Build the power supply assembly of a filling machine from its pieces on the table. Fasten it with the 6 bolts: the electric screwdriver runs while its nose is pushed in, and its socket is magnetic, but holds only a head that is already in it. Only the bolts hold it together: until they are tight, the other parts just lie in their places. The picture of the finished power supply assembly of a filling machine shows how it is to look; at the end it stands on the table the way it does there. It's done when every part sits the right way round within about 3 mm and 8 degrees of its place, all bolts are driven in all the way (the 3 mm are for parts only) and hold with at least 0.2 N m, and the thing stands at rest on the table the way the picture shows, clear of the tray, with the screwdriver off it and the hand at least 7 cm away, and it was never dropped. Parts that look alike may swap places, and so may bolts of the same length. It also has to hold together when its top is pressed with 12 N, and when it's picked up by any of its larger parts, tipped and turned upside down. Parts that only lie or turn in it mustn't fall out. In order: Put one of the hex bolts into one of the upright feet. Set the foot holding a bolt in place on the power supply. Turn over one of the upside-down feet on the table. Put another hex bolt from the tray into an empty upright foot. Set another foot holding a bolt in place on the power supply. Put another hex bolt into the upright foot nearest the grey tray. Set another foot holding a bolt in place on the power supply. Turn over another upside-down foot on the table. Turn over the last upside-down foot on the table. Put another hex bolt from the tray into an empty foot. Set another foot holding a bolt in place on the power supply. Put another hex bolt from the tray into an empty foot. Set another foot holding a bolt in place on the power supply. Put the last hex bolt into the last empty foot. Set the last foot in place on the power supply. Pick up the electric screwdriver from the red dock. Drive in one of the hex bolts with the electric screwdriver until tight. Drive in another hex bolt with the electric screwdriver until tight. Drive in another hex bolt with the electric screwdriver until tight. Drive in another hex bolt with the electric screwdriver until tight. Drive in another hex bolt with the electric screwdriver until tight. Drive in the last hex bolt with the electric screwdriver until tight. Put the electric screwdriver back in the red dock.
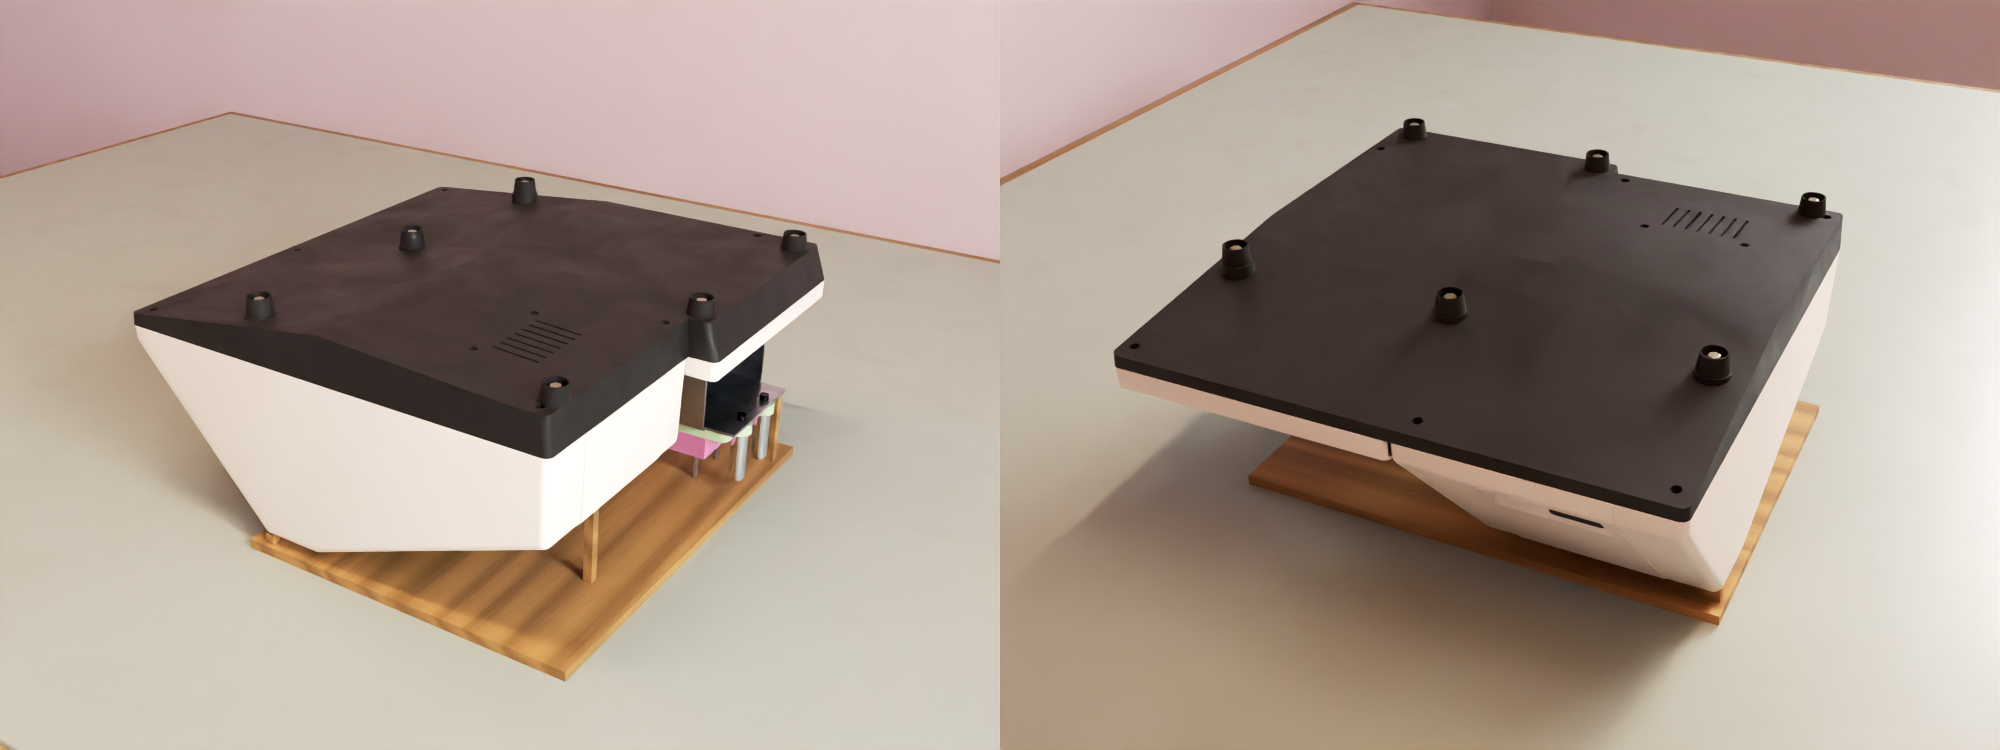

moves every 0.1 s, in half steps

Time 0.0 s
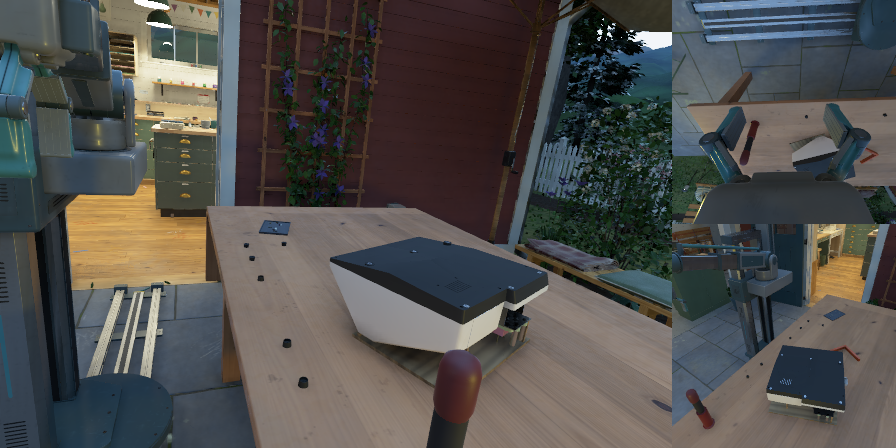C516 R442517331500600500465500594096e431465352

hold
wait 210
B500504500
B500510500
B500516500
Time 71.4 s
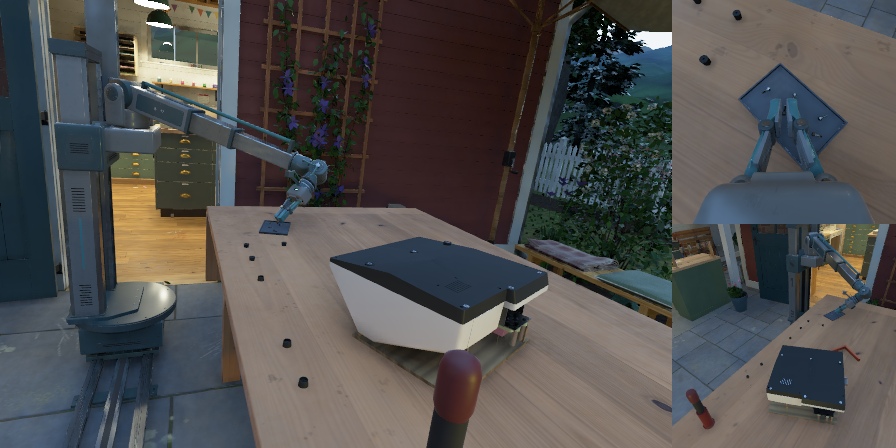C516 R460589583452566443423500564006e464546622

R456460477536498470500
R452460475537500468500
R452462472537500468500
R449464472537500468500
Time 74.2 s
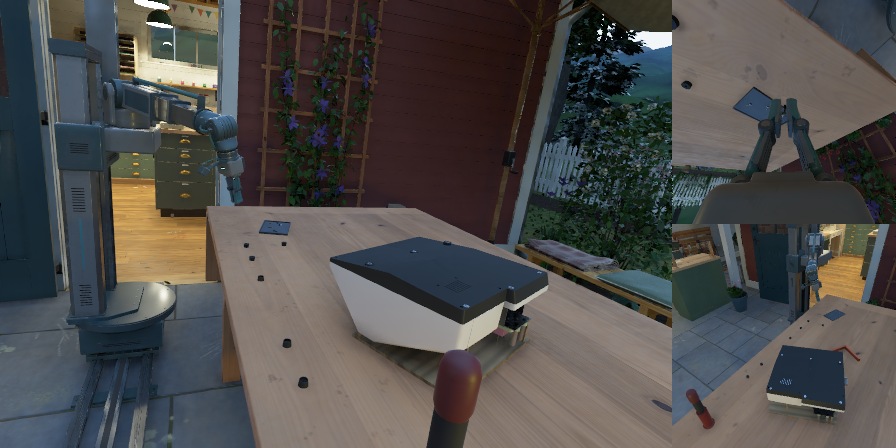C516 R426573565516597520423500563006e399516571

B501494500
B501488500
R501502498 B500481500
B500475500
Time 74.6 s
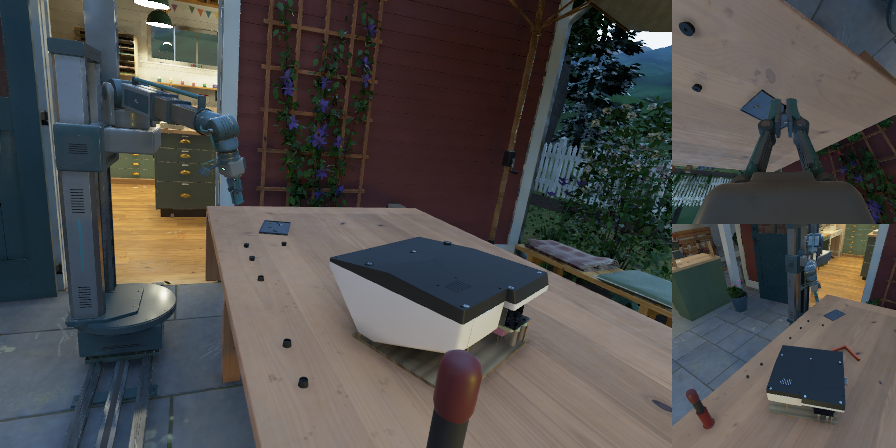C516 R428573561516597519423500563006e400516566

B501470500
B501465501
B501460501
B501455500
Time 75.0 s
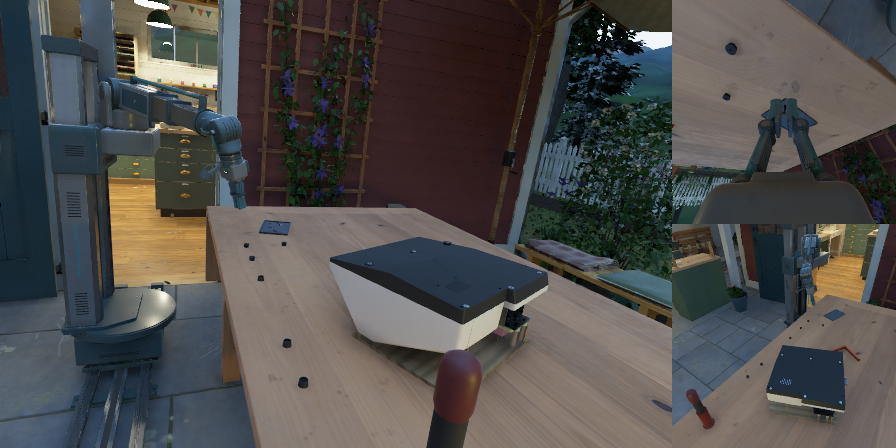C516 R434573545516597519423500563006e406516553

B501450500
B501446501
B501442501
B501439500
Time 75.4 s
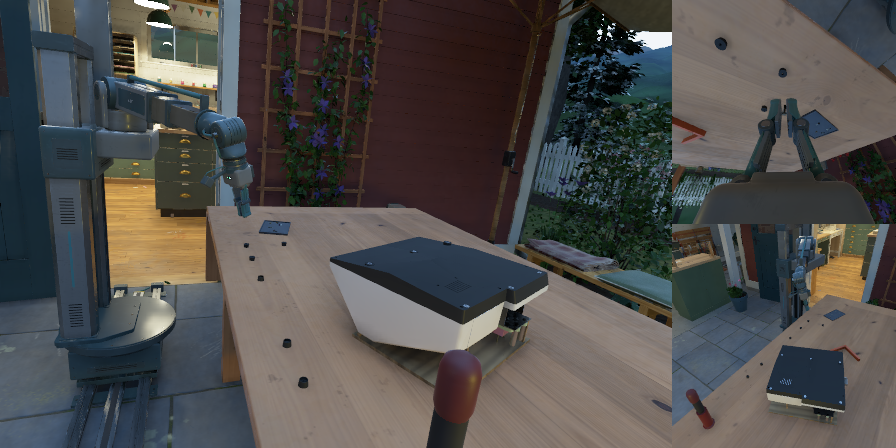C516 R443573523516597519422500563006e414516531

B501436500
B501433501
B501430501
B502428501
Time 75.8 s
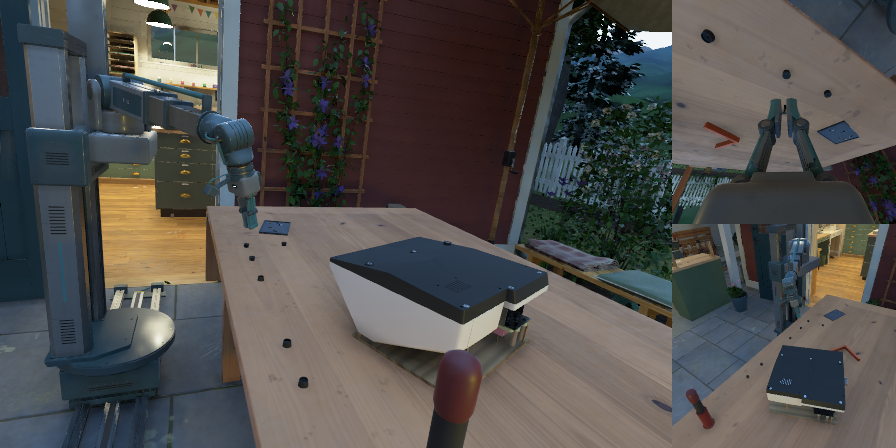C516 R453573495516597520422500563006e424516504

B502427501
B501426501
B501426500
B501426500
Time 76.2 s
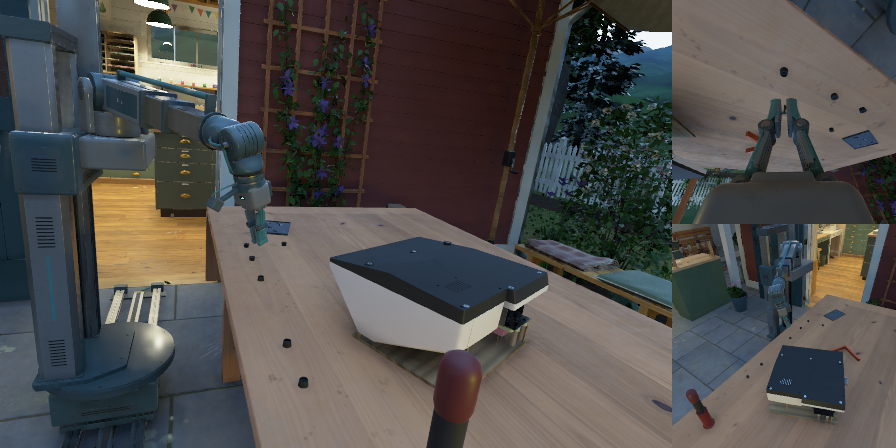C516 R465573466516597520422500563006e436516475

B501426501
B501427501
B501428501
B501430500
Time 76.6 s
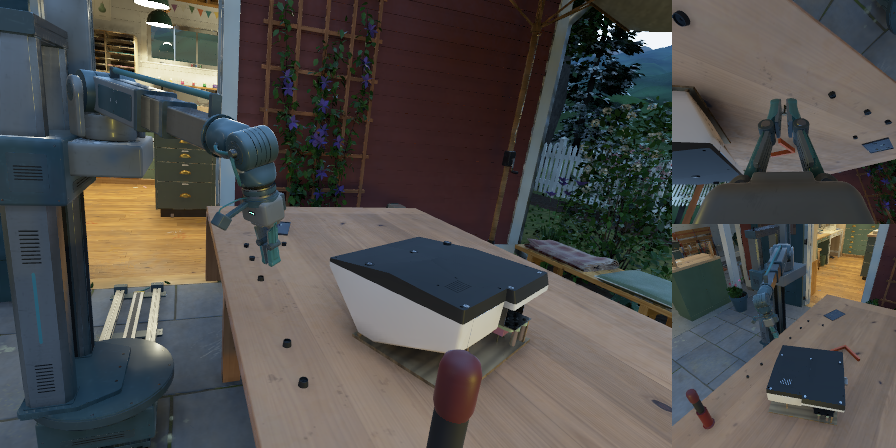C516 R476573437516597520422500563006e447516445

B501433500
B501436501
B501439501
B500442501
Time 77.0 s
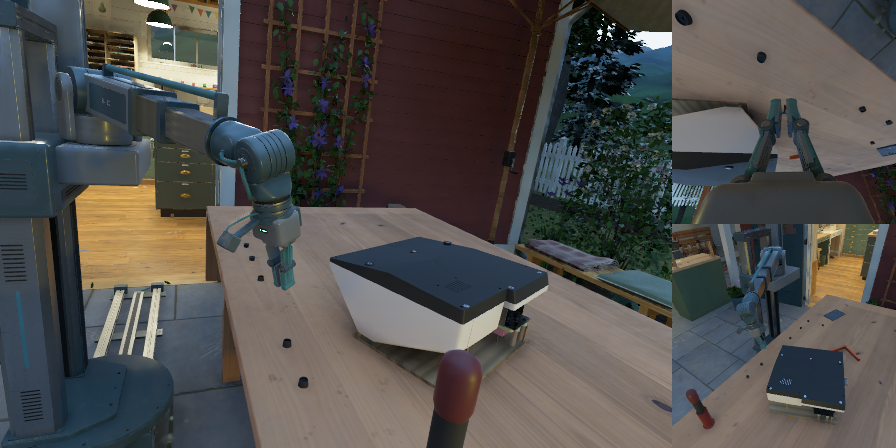C516 R486573411516597520422500562006e457516419

B500446500
B501451500
B501456500
B500460501
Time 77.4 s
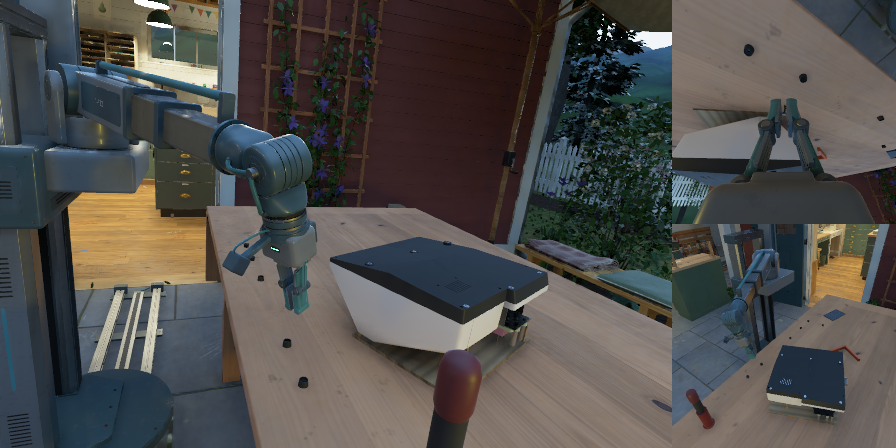C516 R493574392516597520422500562006e465516399

B500465501
B501471500
B500477500
B500482500
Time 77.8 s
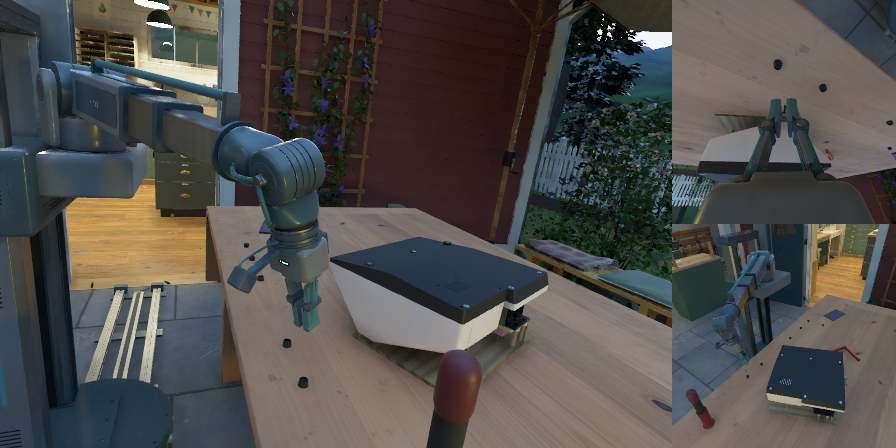C516 R498574381516597520422500562006e470516387

B500488500
B500494500
hold
hold
